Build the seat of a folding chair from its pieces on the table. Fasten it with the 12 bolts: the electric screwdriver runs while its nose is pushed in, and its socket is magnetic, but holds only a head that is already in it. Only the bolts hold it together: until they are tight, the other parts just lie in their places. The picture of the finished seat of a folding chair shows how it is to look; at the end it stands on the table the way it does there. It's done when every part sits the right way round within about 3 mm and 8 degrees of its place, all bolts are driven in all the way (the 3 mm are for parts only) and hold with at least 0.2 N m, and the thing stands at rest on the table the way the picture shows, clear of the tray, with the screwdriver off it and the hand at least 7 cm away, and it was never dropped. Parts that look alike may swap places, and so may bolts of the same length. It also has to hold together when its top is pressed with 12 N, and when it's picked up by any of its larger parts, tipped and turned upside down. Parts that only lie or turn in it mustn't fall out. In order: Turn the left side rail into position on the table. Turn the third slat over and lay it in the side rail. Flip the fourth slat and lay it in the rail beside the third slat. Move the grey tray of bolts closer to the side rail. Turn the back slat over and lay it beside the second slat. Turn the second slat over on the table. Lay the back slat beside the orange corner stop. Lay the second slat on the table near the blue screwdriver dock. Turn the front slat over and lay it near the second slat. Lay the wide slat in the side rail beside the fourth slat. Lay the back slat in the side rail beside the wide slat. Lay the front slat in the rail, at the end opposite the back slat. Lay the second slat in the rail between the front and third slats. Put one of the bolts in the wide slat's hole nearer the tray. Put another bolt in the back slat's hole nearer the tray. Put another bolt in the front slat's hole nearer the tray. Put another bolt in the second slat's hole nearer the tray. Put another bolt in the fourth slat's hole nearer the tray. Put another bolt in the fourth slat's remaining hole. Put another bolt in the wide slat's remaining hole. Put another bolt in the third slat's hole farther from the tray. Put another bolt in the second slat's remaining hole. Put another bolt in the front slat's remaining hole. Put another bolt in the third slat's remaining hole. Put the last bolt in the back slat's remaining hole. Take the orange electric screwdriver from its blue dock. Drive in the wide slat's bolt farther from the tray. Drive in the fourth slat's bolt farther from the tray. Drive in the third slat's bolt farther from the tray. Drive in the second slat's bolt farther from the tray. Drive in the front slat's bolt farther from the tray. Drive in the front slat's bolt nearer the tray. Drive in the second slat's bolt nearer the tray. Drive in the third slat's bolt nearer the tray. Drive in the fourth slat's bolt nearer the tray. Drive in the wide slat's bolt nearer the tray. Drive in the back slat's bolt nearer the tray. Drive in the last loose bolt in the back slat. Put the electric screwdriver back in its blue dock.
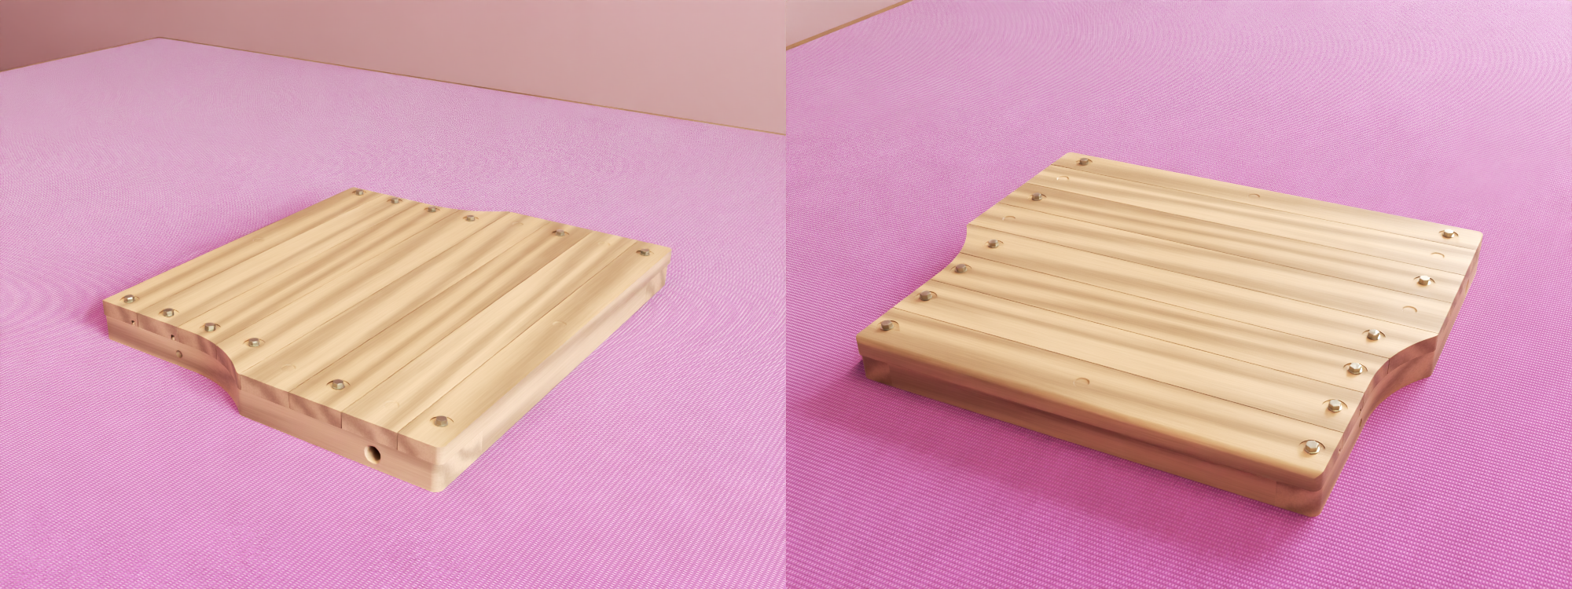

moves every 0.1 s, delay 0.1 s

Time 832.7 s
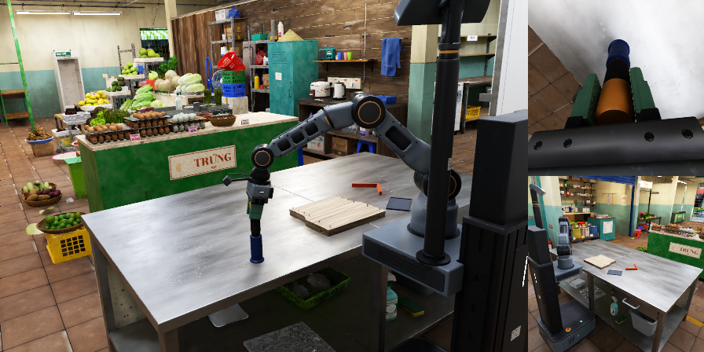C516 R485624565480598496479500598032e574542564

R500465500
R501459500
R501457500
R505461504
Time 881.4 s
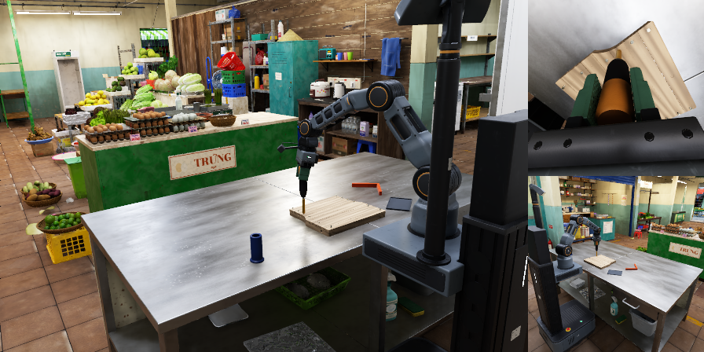C516 R531619647480598497486500599032e596535594

hold
hold
R499505500
hold
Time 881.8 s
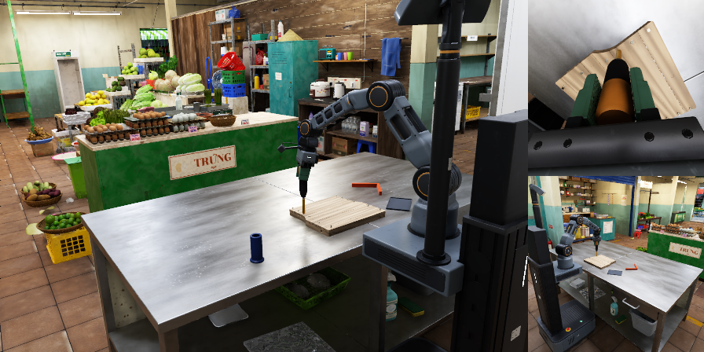C516 R531619647480598497486500599032e596535594

hold
hold
hold
R499505500
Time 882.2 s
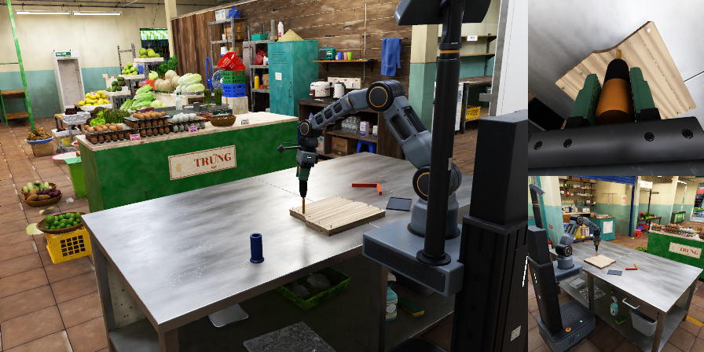C516 R531619647480598497486500599032e596535594

hold
hold
hold
hold
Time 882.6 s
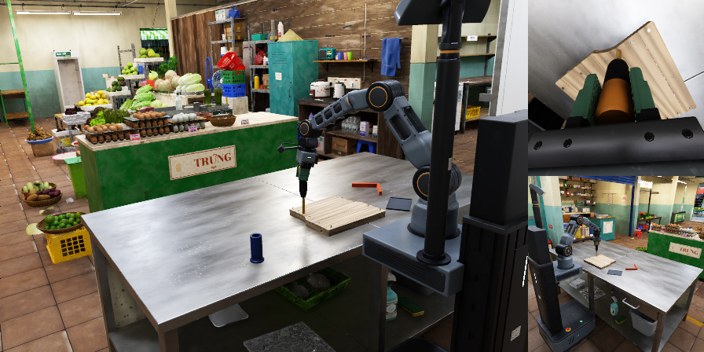C516 R531619647481598497486500599032e596535594

R500505500
hold
hold
hold
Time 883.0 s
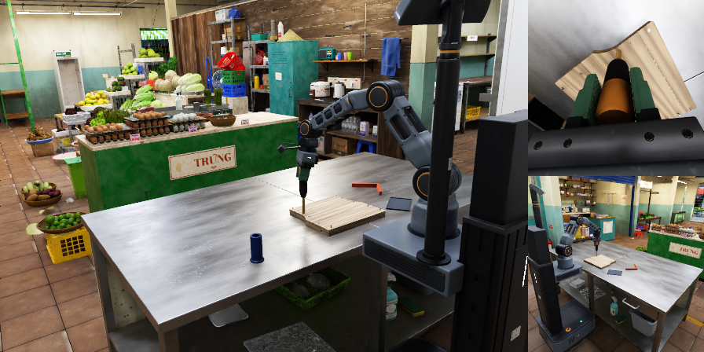C516 R531619647480598497486500599032e596535594

hold
hold
R500505500
hold
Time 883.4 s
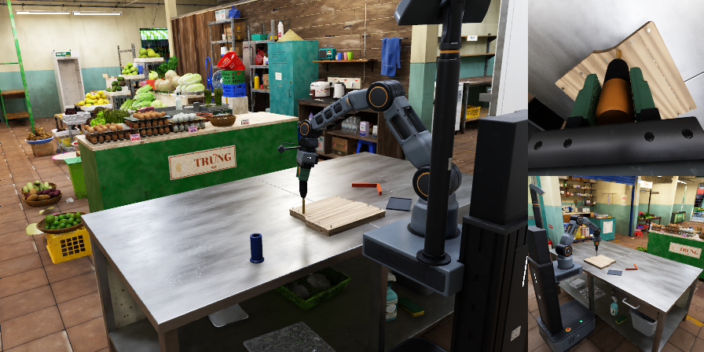C516 R531619647480598497486500599032e596535594

R500505501
hold
hold
R499505500
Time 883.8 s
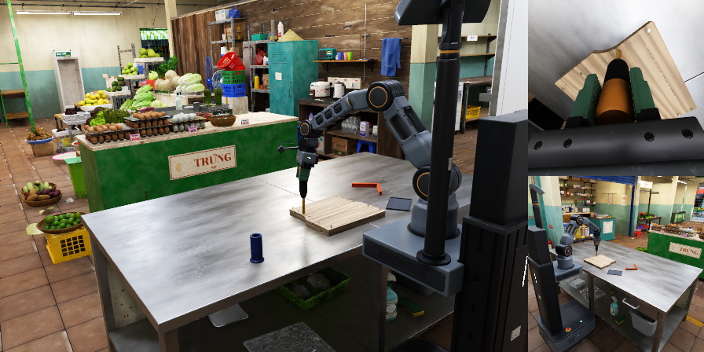C516 R531619647480598497486501599032e596535595

hold
hold
R500505500
hold
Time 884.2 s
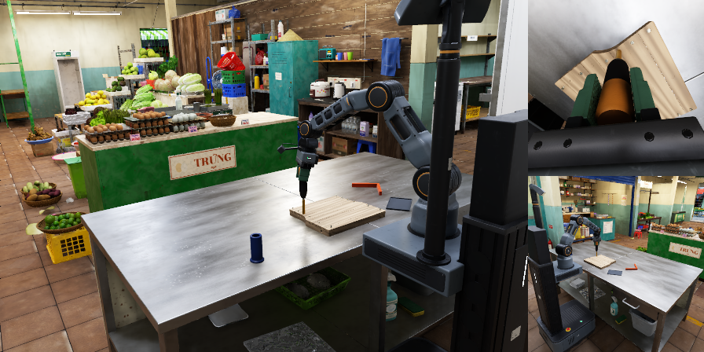C516 R531619647480598497486500599032e595535595

hold
hold
hold
hold
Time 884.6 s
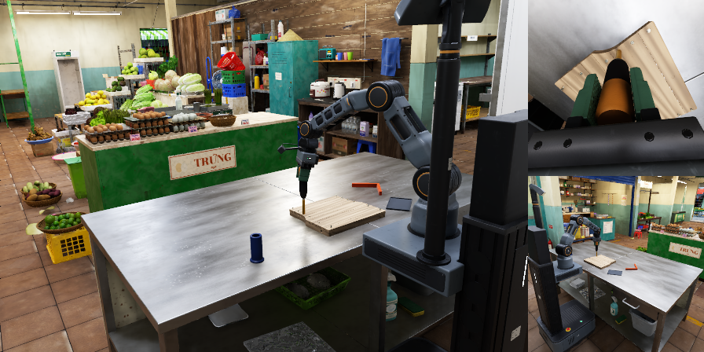C516 R531620647480598497486500599032e596535595

hold
R499505500
hold
hold
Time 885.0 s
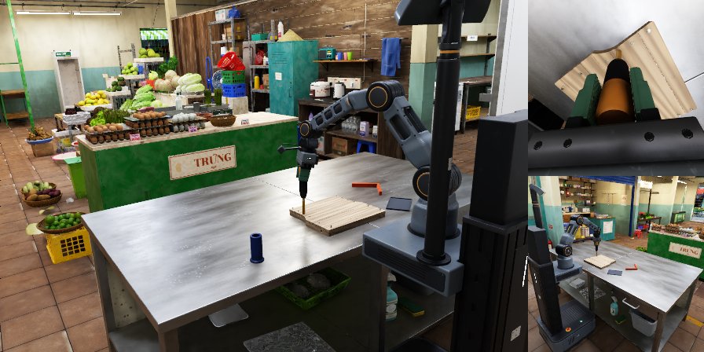C516 R531620647480598497486500599032e596535595

hold
hold
hold
hold
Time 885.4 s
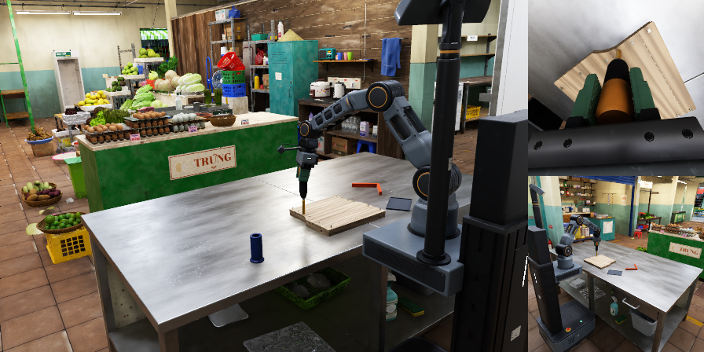C516 R531620647480598497485500599032e595535595

hold
hold
hold
hold
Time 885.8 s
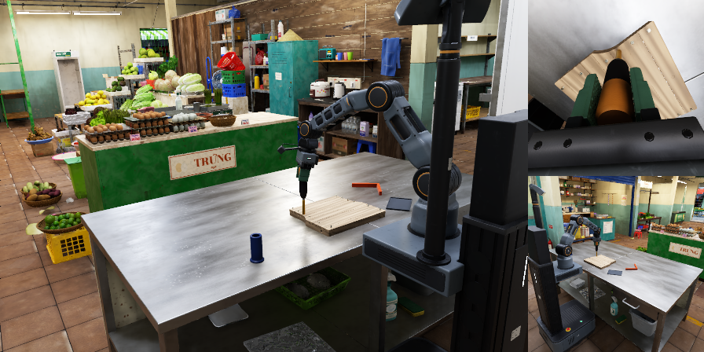C516 R531620647480598497486500599032e595535595

hold
R499498500
R499490500
R497486507
R495484516
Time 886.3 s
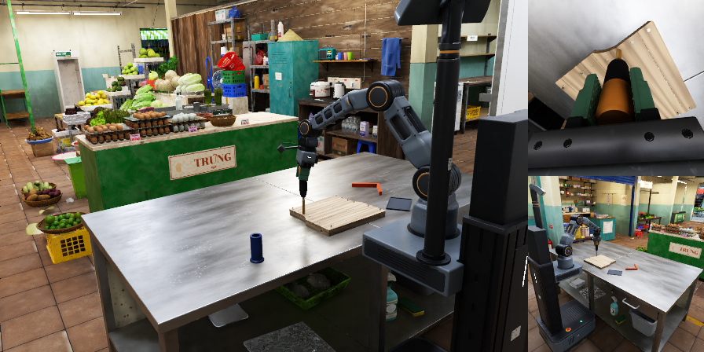C516 R531618647481598497486500599032e596535594

R496491518
R497498515
R498500508
hold
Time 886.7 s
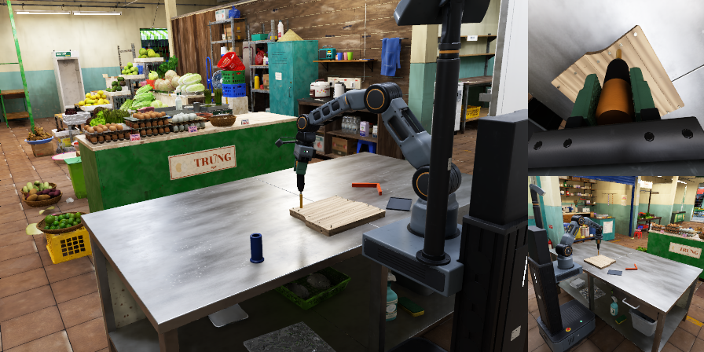C516 R529614654480598497486500599032e594538597

hold
hold
hold
hold
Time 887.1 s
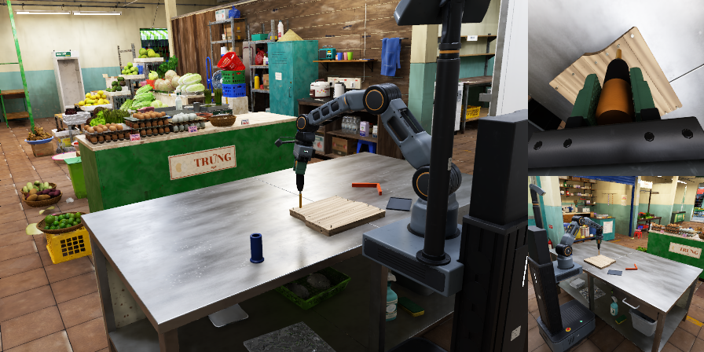C516 R529614654480598497486500599032e594538598

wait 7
R499499500
R495499500
R494500500
R496501500
R498502500
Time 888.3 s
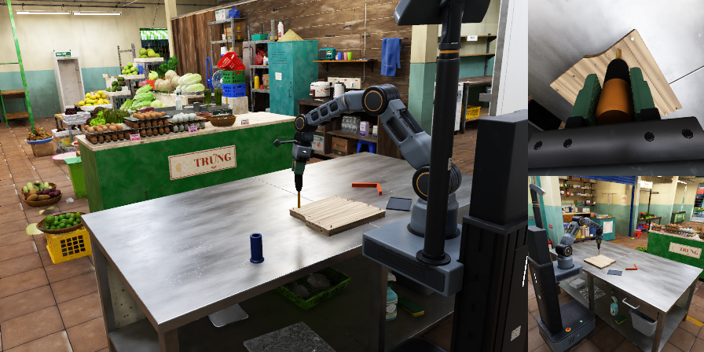C516 R527615654480598497486500599032e593539598

R499503500
R500504500
R501504500
R501503500
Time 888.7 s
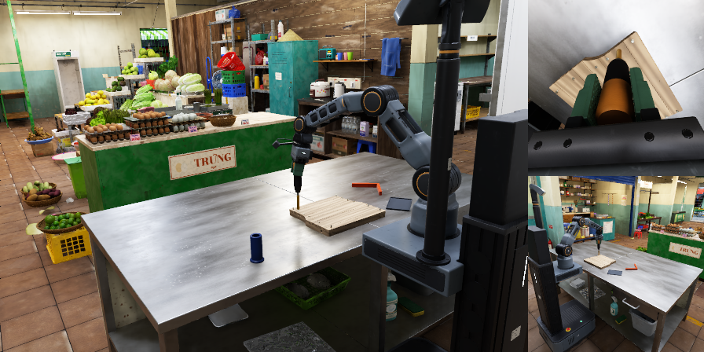C516 R526616654480598497486500599032e592539599

R500503500
R500505501
R500506501
R501506501
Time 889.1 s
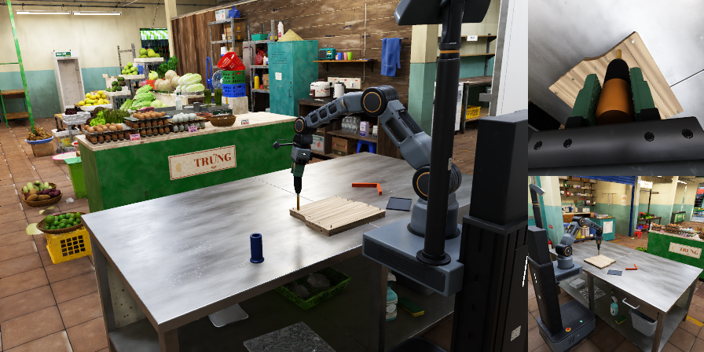C516 R526617654480598497486500599032e592540599

R501507501
R501507501
R501506500
hold
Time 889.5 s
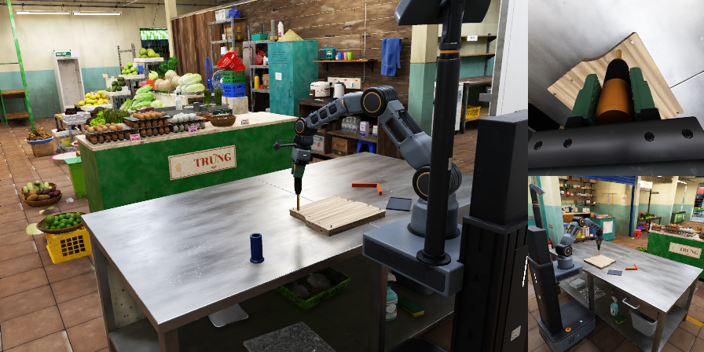C516 R527618654479598497486500599032e592540599

R500505500
hold
hold
hold
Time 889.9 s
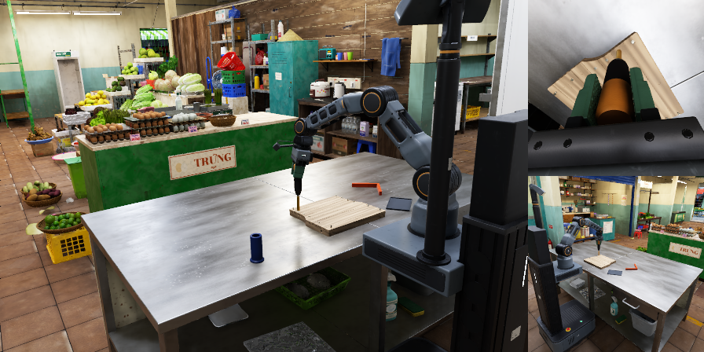C516 R527618654480598497486500599032e592540599

R500505500
hold
hold
hold
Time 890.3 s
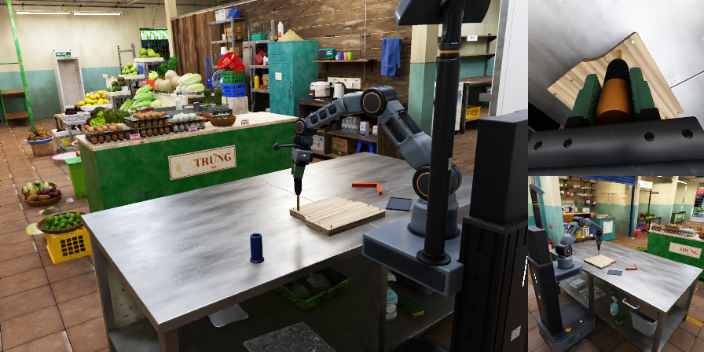C516 R527618654480598497486500599032e592540599

hold
hold
hold
hold
